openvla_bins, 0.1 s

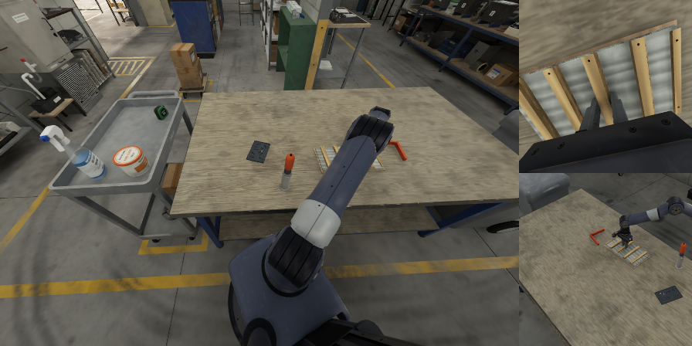R 487 -96 888, 0 60 80, 100 -4 3, 21. Base. Camera 688, 0 -60 -80

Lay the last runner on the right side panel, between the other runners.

128 129 129 128 128 128 0 128 128 128
